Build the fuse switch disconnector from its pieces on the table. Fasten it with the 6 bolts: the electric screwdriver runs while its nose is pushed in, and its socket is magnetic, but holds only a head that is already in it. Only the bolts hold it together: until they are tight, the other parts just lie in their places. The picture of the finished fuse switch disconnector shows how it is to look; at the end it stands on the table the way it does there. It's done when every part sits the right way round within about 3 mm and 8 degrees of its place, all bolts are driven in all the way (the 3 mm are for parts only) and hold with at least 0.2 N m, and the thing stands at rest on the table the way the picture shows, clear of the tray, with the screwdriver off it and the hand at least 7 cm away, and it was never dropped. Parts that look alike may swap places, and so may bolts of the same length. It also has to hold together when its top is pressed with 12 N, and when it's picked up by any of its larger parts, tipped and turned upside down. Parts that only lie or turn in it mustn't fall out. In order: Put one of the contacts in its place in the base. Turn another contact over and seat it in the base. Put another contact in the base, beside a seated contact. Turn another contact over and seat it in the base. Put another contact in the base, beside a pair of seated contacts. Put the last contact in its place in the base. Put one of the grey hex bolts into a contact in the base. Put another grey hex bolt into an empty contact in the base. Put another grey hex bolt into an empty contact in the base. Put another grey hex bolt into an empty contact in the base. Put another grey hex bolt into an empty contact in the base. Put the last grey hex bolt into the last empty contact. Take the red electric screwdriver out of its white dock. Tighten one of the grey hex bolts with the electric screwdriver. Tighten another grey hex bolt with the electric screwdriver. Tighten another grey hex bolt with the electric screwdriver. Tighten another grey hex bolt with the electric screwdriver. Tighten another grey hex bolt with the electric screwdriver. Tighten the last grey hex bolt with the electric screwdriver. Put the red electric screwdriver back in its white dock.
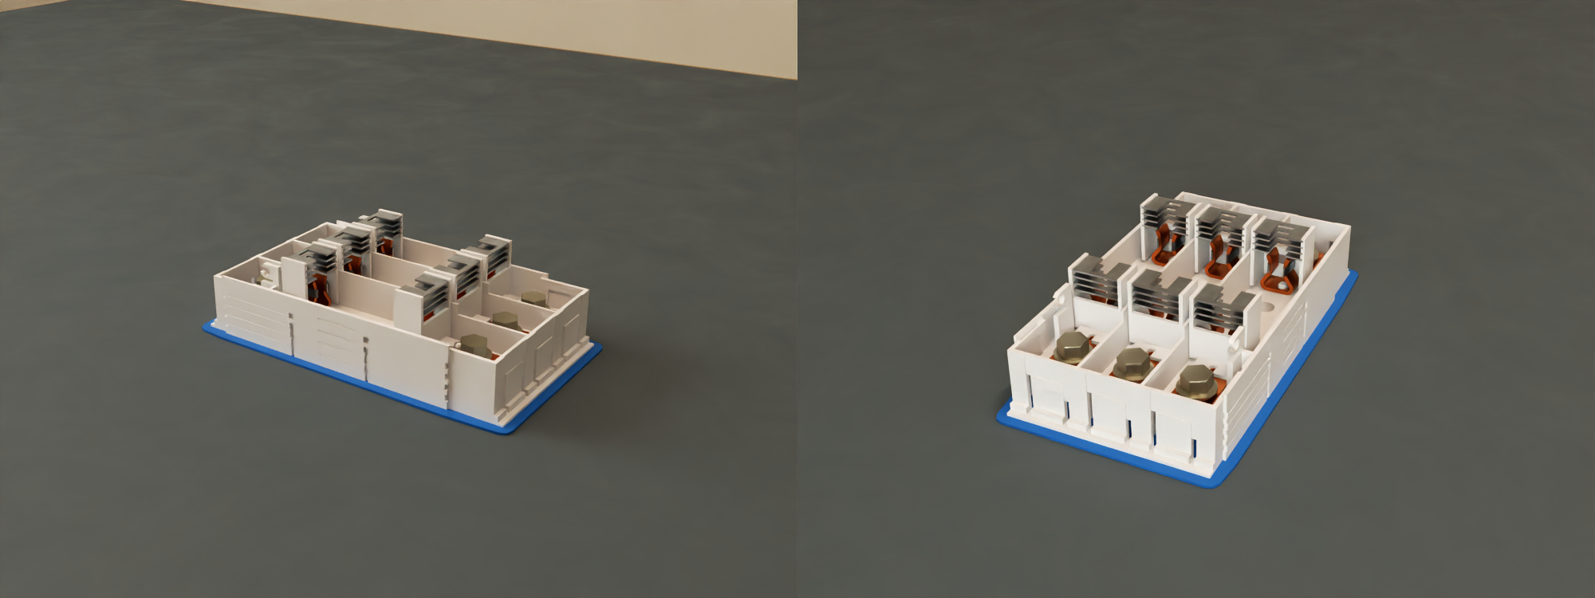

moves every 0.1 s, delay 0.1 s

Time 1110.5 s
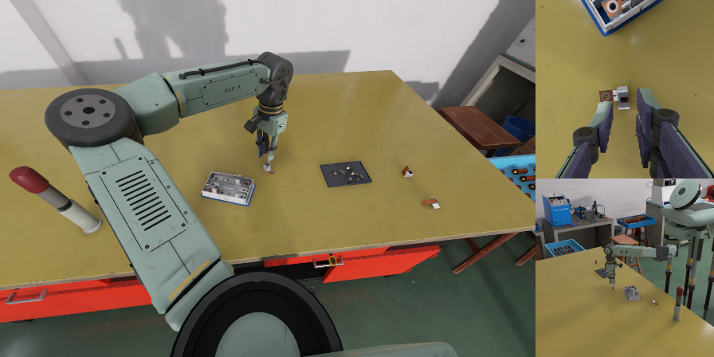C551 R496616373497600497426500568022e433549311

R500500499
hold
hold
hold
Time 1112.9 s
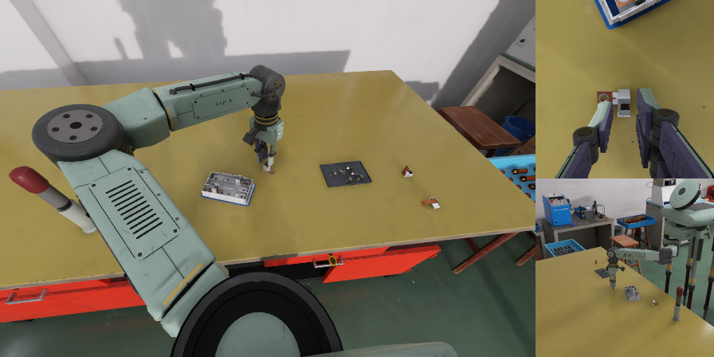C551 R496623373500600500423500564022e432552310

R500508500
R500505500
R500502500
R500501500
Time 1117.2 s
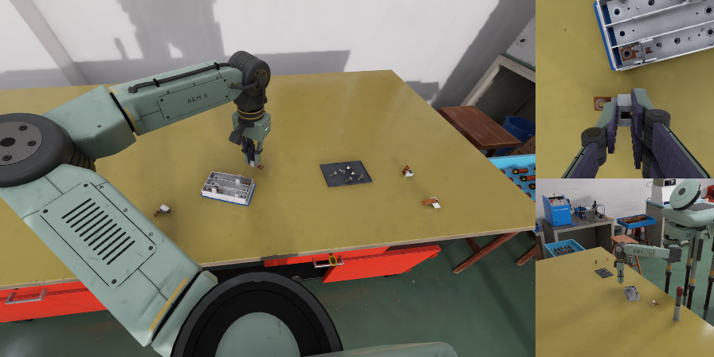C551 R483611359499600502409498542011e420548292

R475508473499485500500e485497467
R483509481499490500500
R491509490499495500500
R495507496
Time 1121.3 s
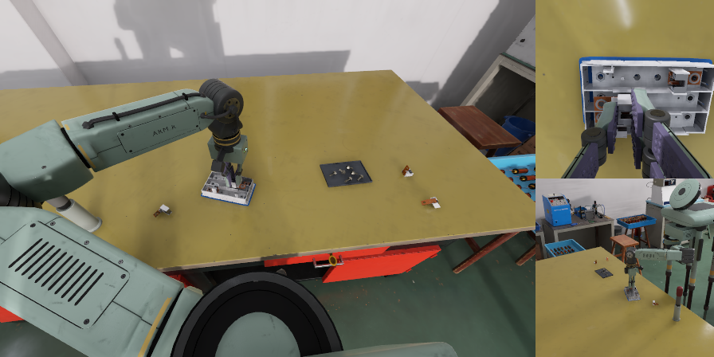C551 R473618349498600500403498523011e414550281

R500503500
R500504500
R500504500
R500503500
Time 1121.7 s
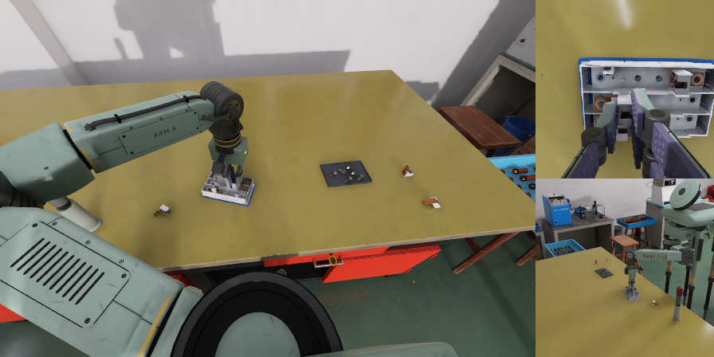C551 R472620349498600500403498523011e413550282

R500502500
R500502500
R501503500
R501504499
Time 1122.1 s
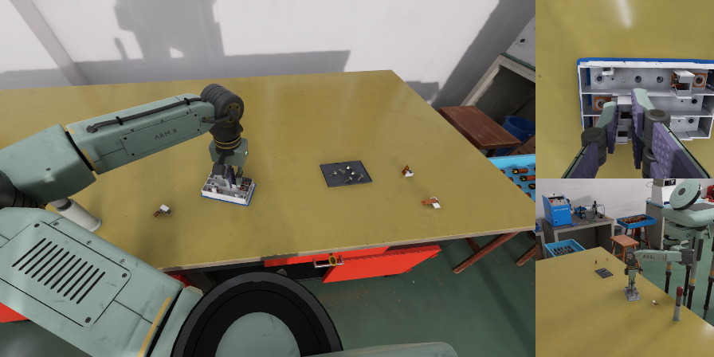C551 R472620349498600500403498523011e413551282

R501503499
R500502499
R501502499
R501502500
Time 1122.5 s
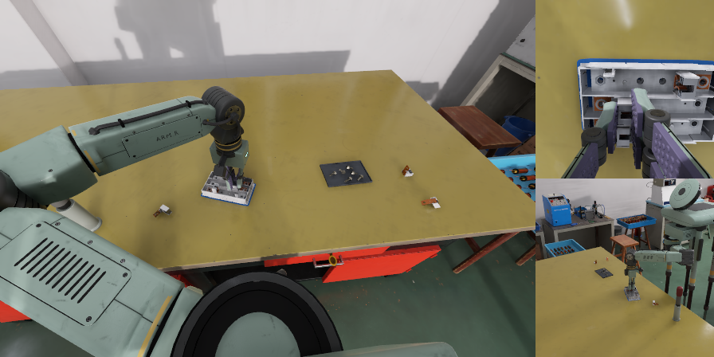C551 R473622349498600500403498523011e413551282

R500502500
R500502500
R500500500
hold
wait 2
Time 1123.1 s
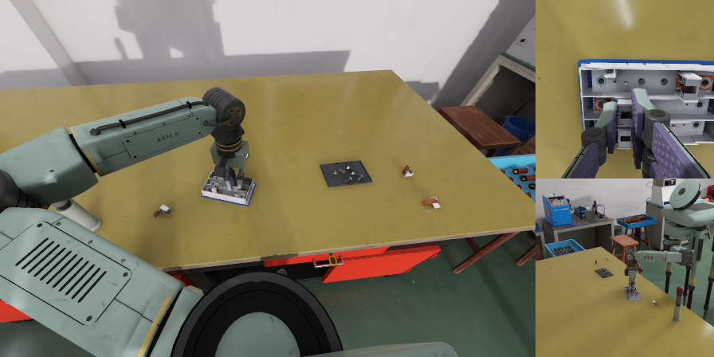C551 R473622349498600500403498523011e413552282

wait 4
R500500500500500500514
R500500500500500500507
hold
hold
hold
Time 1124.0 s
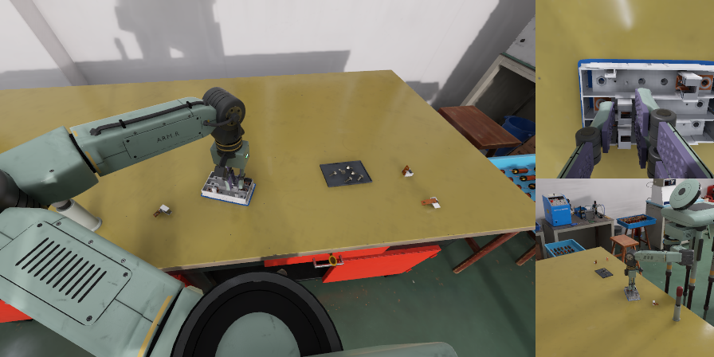C551 R473622349498600500403498523019e413552282

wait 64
R500498500
R500494500
R501488500
R502482500500501500500
R508481499500503500500
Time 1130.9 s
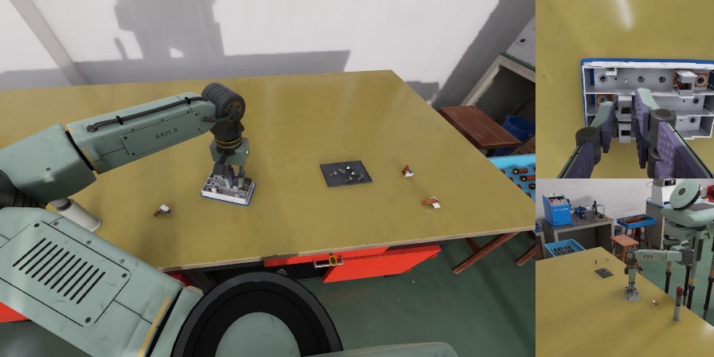C551 R473618349498600501403498524019e414550282

R517483498501505500500
R530488497502509500500e508492513
R540493496502513499512
R547497495502515499500e514496526
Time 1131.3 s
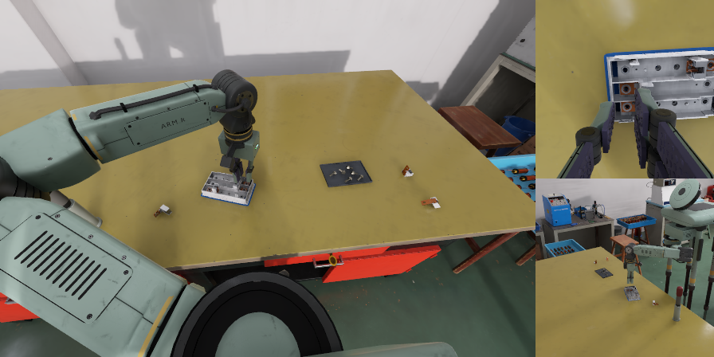C551 R484612347499600503406498535019e417547287

R552500495502515498500
R555501495503516498500
R553502495502516498500e522500533
R553502495502517498500
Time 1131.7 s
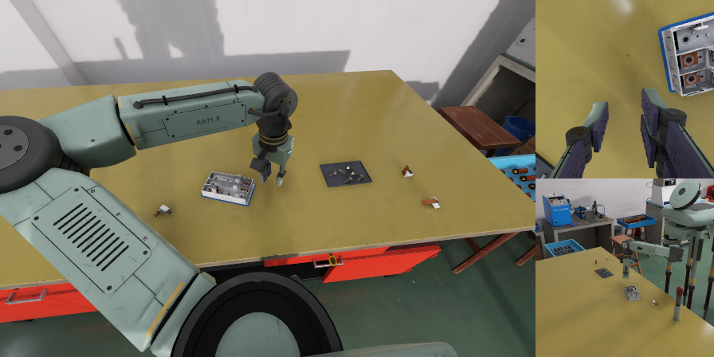C551 R506613345502600506416498555031e425547300

R552502496502516498500
R552502496502516497500e527502532
R551502495502516497500
R552502495502516497500
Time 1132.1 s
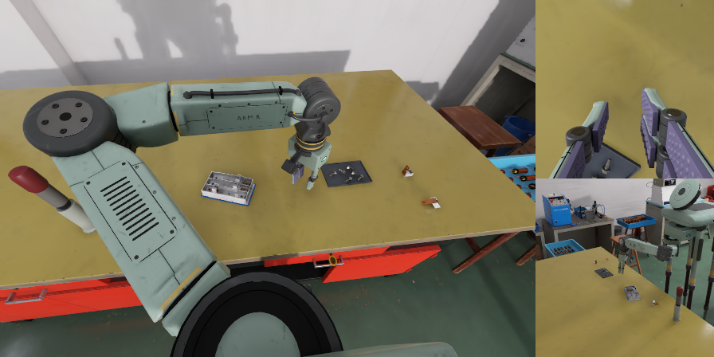C551 R527613343506600508432498573031e437548313

R551502496502516497500e533504528
R553501496502517497500
R553501496502516497500e538504525
R554502496501516496500
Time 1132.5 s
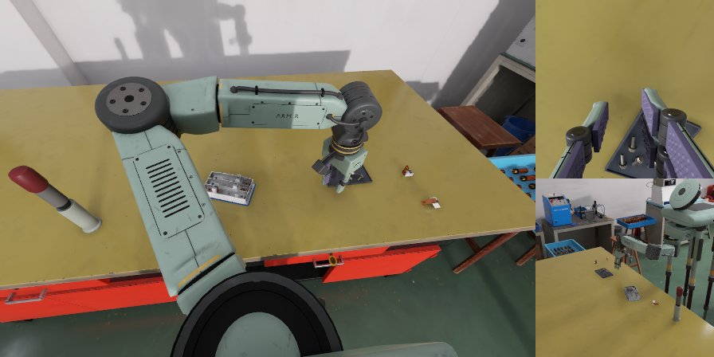C551 R549614341511599508450499587031e452549325

R554502496501516496500e540506522
R553501497501516496500
R552501497501516497500
R552501497501517497500e542509515
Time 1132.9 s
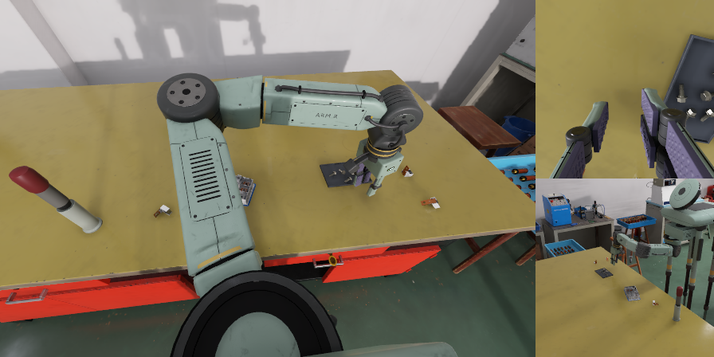C551 R571615339517598505471500596031e470553334

R551500496501516496500
R552499496501516496500e542508509
R552500496500516496500
R551500497500516497500
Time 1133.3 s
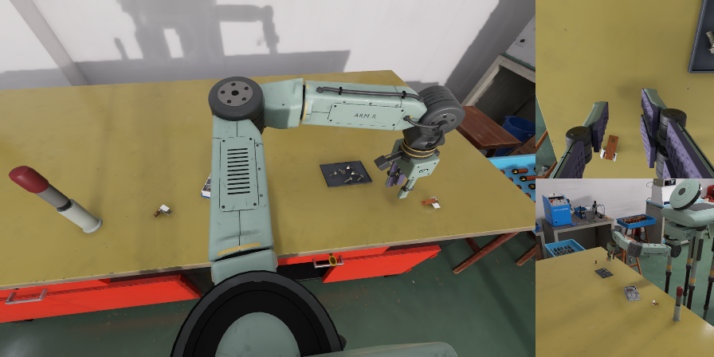C551 R592614337522597501494500600031e488556337

R552500497500516496500e545510503
R549500498501515496500
R544501498500513497500
R532501498500510498500
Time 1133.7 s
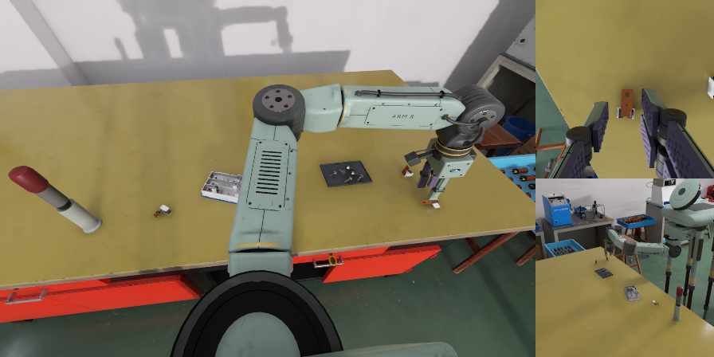C551 R612615336526597496516500599031e506561338

R521501499500506498500
R511501500501503498500e508500499
hold
hold
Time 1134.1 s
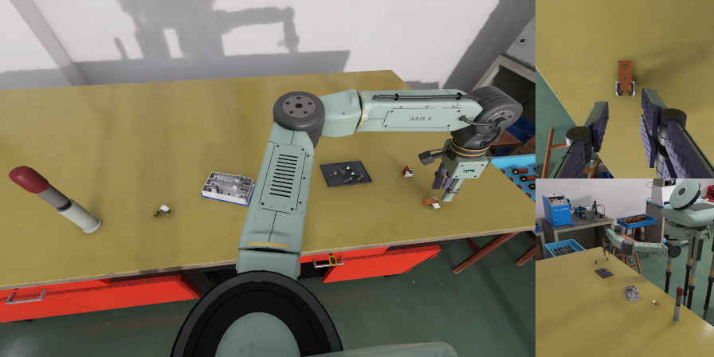C551 R618616336527596494522500598031e511562337

R500500500500500500500
hold
hold
hold
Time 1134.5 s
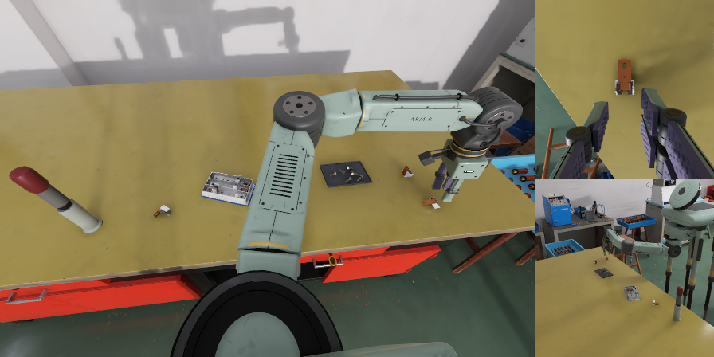C551 R618616336527596494522500598031e511562337

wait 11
R500502500
R501505500500499500500
R501510500
R502512500500499500500
R502514500500499500500
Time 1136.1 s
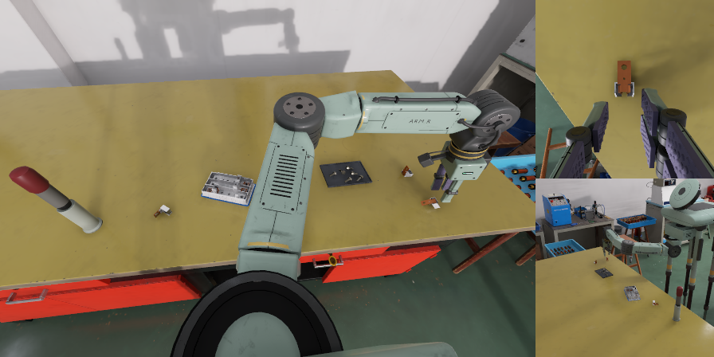C551 R619618336527596494521500598031e512564337

R502513500
R501513500500499500500
R500511500
R500510499e499502500
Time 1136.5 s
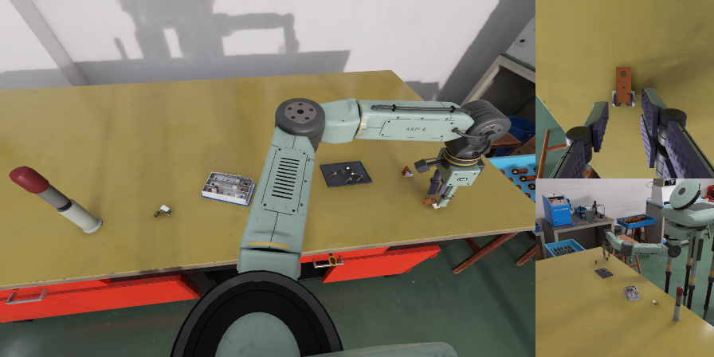C551 R619624336527596495519500598031e512567338

R500508500
R500506500
R500504500
hold
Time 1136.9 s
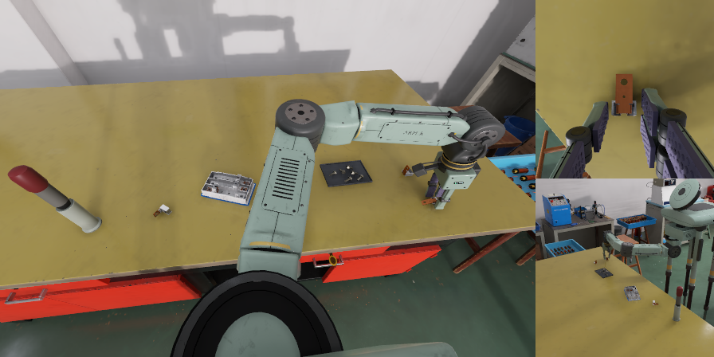C551 R619626336527596495519500598031e512567338

hold
R500500500500500500480
hold
hold
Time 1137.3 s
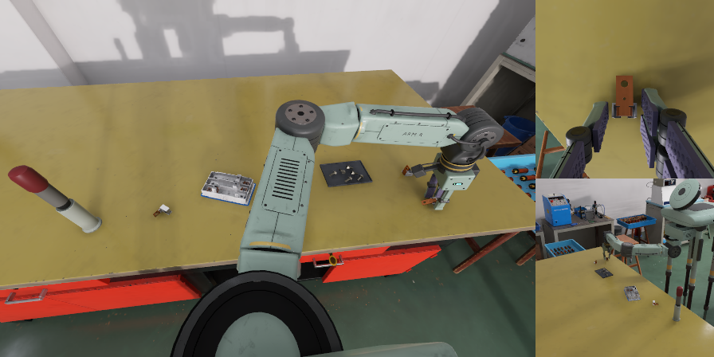C551 R619626336527596495519500598025e512567338

hold
hold
hold
hold
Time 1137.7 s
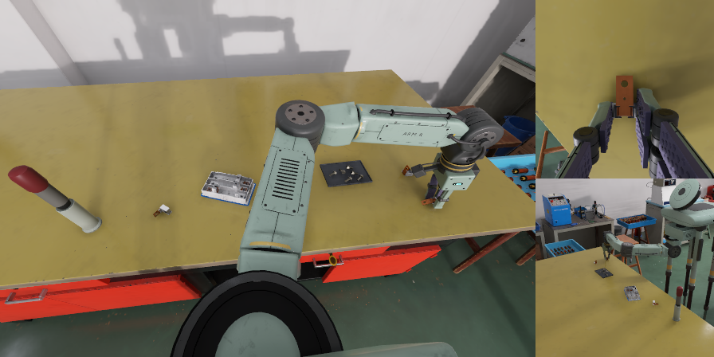C551 R619626336527596495519500598021e512567338

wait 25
R500499500
R500495500
R500490501
R500484501
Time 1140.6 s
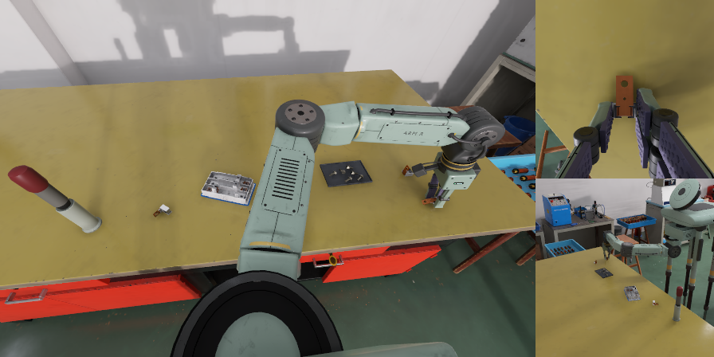C551 R619625335527596495519500598021e512567338

R499480501500499501500
R495478501500497503500e502483497
R490480501501495507500
R483486503501492512500
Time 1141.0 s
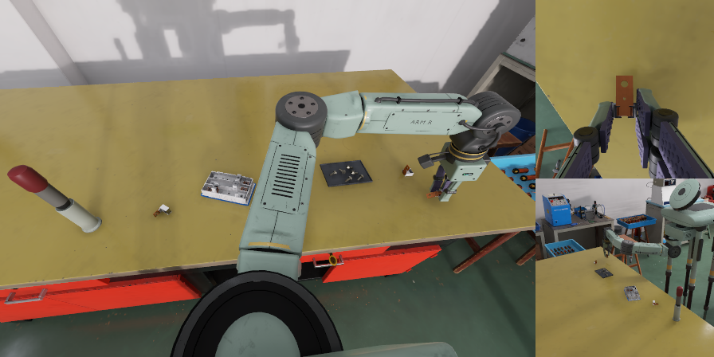C551 R617616336523597496515500599021e513560337

R477492505501489516500
R472497506501487520500
R470499506501486522500
R469500506499485523500e518488493
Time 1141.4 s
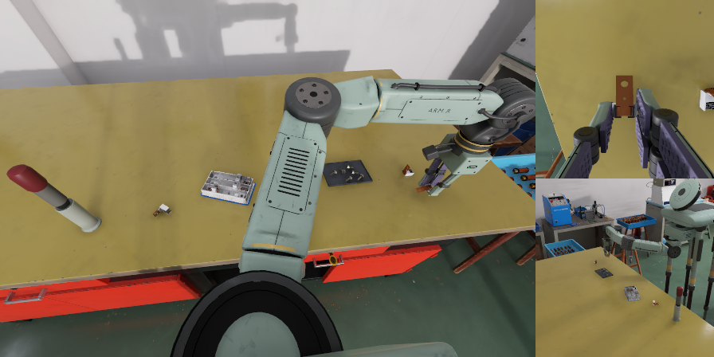C551 R607614338498600500498500600021e517554334

R469500507498484523500
R468500508497484523500
R469502508496485522500
R472504507495487519500e514501495
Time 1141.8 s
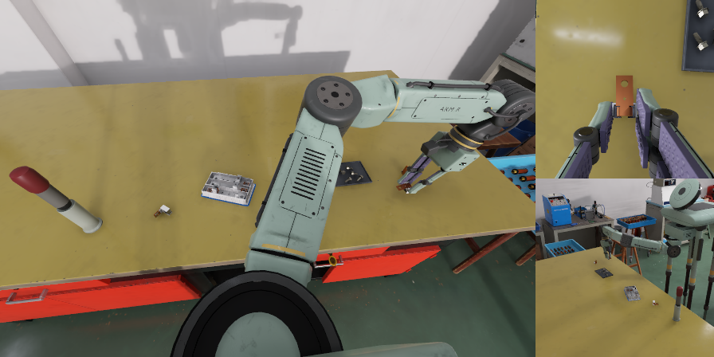C551 R594615341469595492476500597021e524554332

R476508506495489516500e513498494
R484512504497493511500
R490517503498495507500
R495519501
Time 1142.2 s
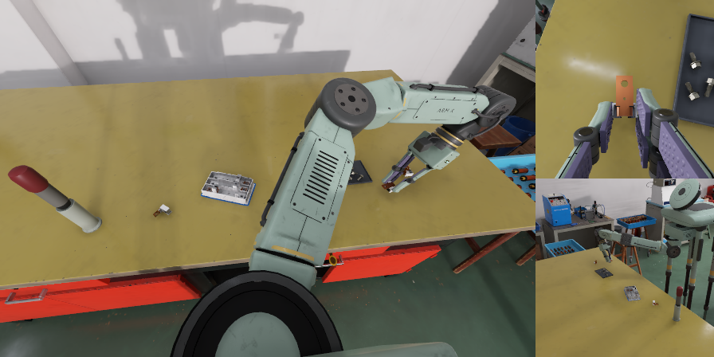C551 R586619343454587483465500594021e528555331

R499517500
R500514500
R500509500
R500504500
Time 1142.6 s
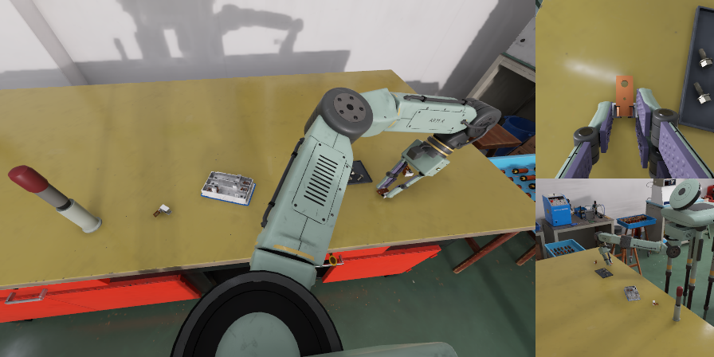C551 R586625343454587482464500593021e528558331

hold
hold
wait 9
R500501500499500500500
R501503500e503499499
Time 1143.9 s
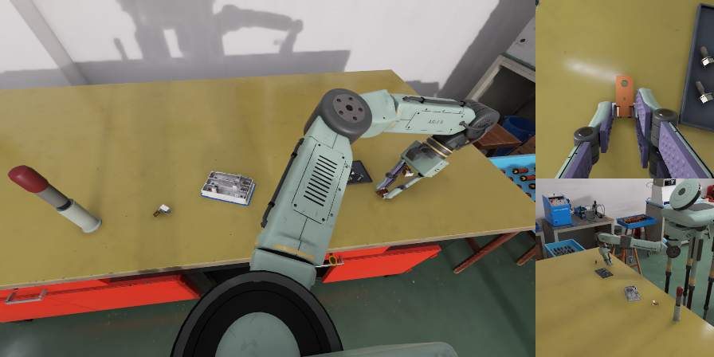C551 R586625343454587482464501593021e528558332

R501504500498500500500
R501504500e504497498
R500504501499500500500
R500503501e503495498
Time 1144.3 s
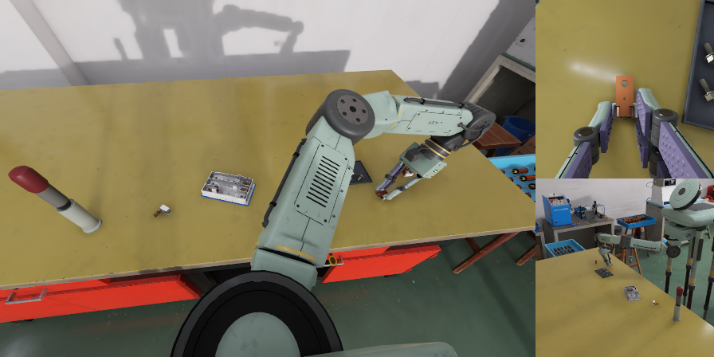C551 R586627343454586480464502593021e529558331

R500500500e500500500
hold
hold
hold
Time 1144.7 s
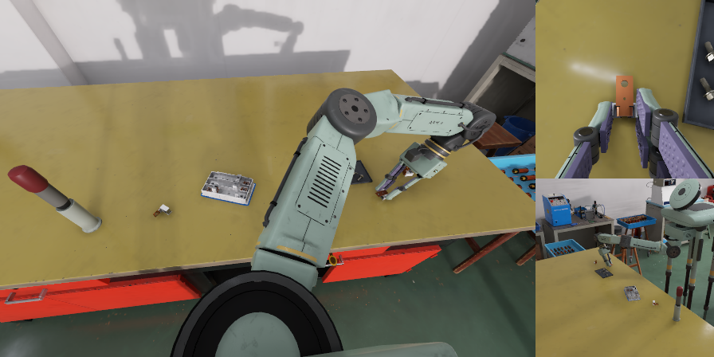C551 R586627343454587480464502593021e529558331

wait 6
R499500501500500500515
R499500501500500500510
hold
hold
hold
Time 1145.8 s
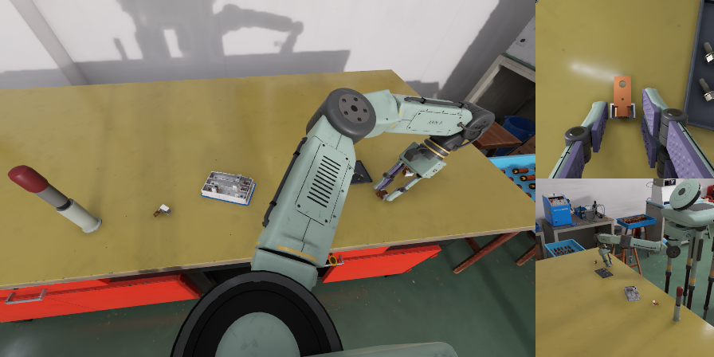C551 R586627344454587480464502593031e529558331

R500497500
R500493500
R500486500
R500482500500501500500
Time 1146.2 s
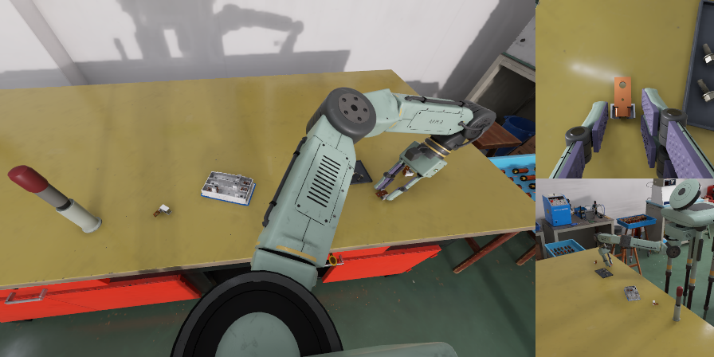C551 R586625344454587480464502593031e529557331

R500480499499506501500
R500482498499512503500
R501487498499519505500e514490491
R501492498500526507500e519484487
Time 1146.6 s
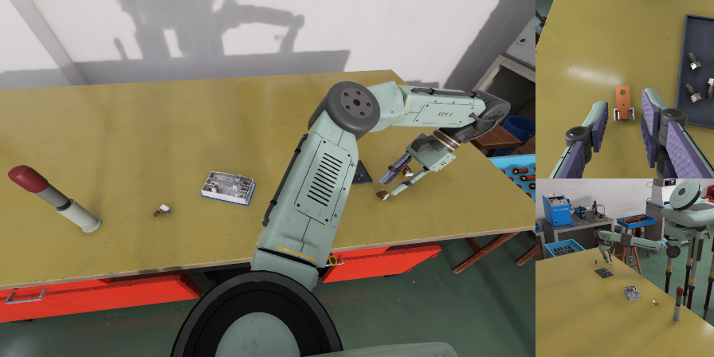C551 R586617343450585485475502597031e531553329

R502497497500532509500e519484486
R502499496501535509500
R501500496502535509500e508488491
R500500496503536509500
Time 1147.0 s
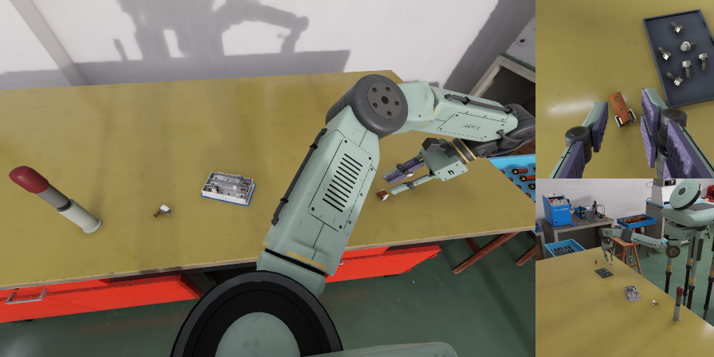C551 R587617342440580507513502599031e536549325

R500500496504537508500
R499500497505536507500
R498500497506535507500
R498500496506535506500
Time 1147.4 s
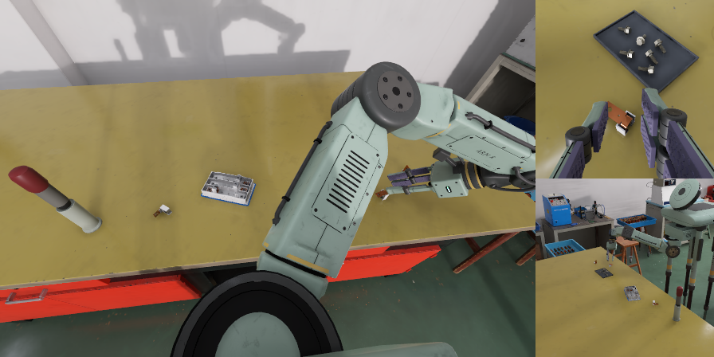C551 R587616341444571542561501579031e536543323

R498501497507535505500
R496501497508536504500e479487503
R496501498508537503500e472497511
R496501499508536502500e465507518
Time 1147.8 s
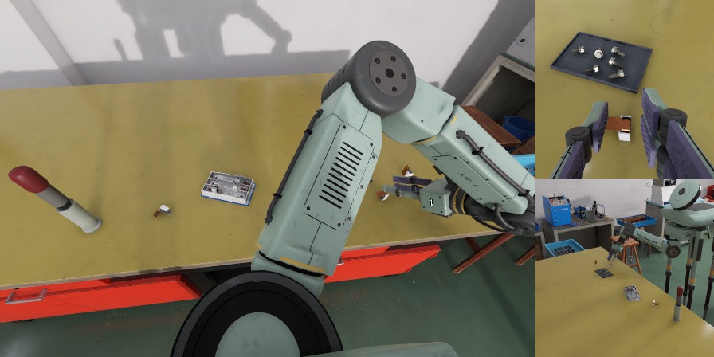C551 R585616339473560575594500534031e527537324

R496501500509536501500e459509519
R495501499509536500500e451513519
R495500500509536498500e440518519
R495501501508536497500e429523517
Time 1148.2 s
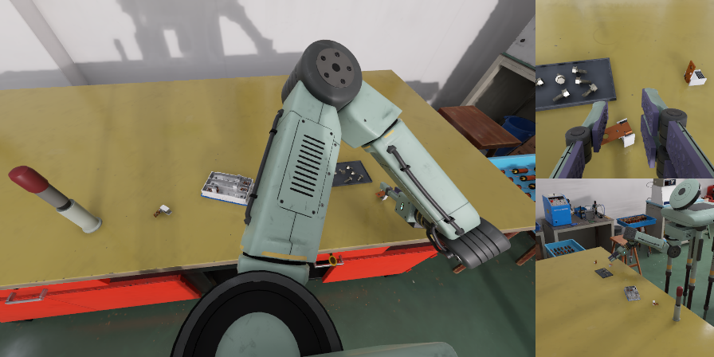C551 R584617339515550585598500483031e507542333

R496501502508536496500e417527511
R496501503508537495500e408524501
R496500503508537494500e402524489
R496499503507536493500
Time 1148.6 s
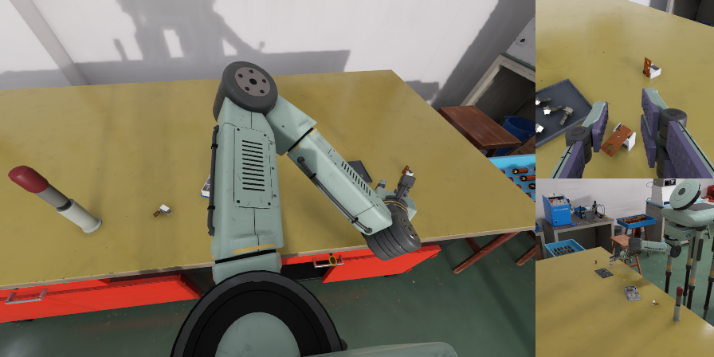C551 R582617339558539572578500437031e472552334

R496501503505533493500
R496502504504529494500
R496503504502522496500
R497503504501514497500
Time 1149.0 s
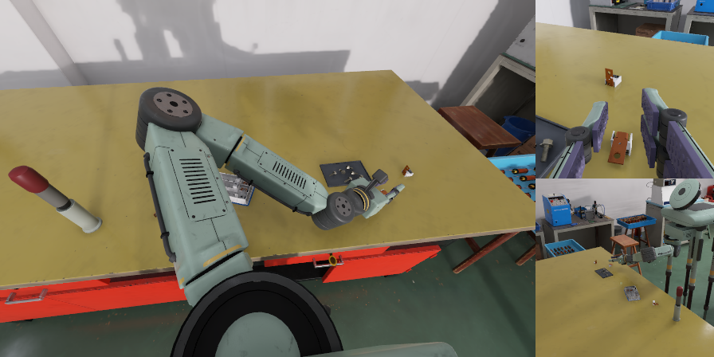C551 R581617340586528543544500410031e447559325

R499502503500507498500
hold
hold
R500500501500500500500
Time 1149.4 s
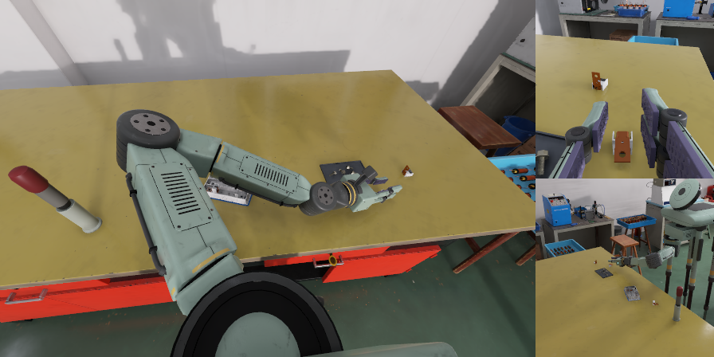C551 R580617340590526535536500407031e443562323

hold
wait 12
R500502500
R500504500
R500508500
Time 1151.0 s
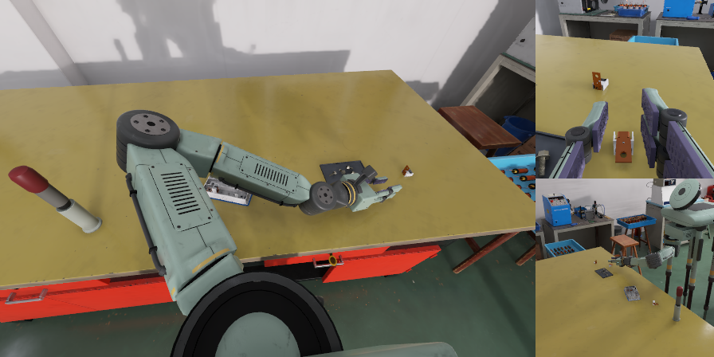C551 R580617341590526534536500407031e443563323

R500511500
R500514500
R500514500
R500513500
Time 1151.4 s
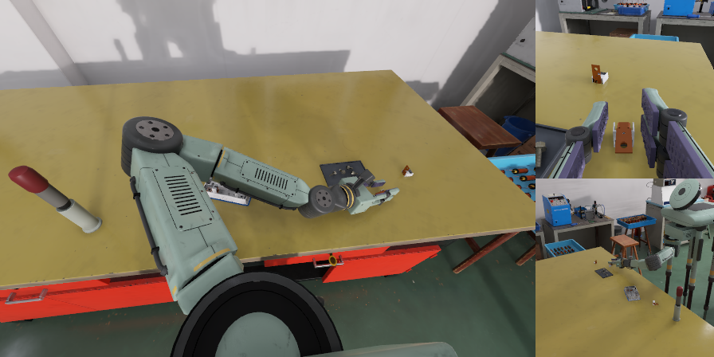C551 R581622341590526534536500407031e443569324

R500511501
R500509501
R500506501
R500504500
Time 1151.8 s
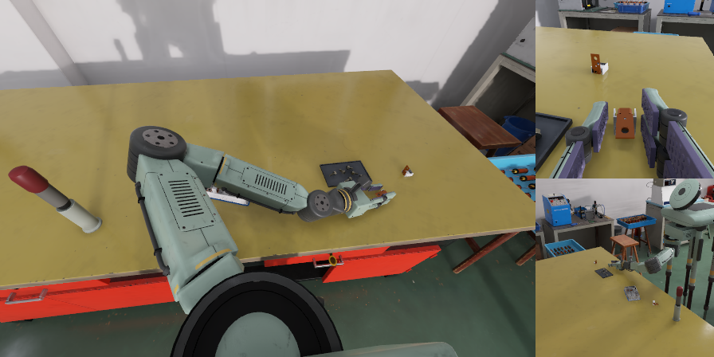C551 R580626341590526535536500407031e443572324

hold
hold
R500500500500500500480
hold
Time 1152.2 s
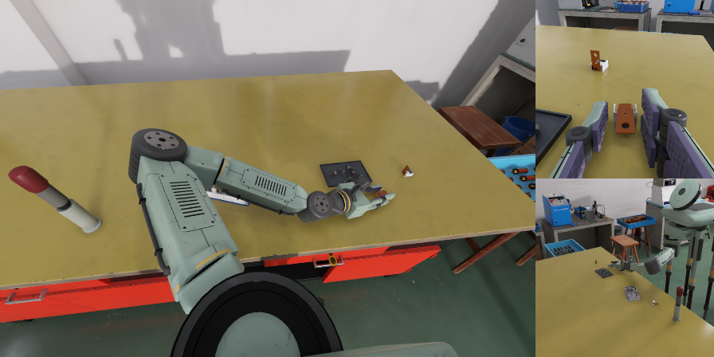C551 R581627341590526535536500407031e443573324

hold
hold
hold
hold
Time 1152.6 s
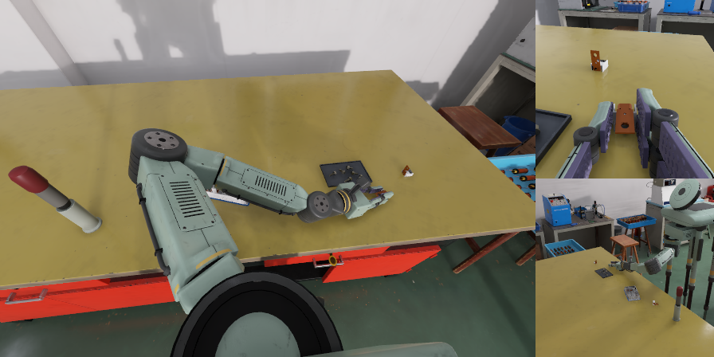C551 R581627341590526535536500407021e443573324

hold
hold
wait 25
R500497500
R500494499
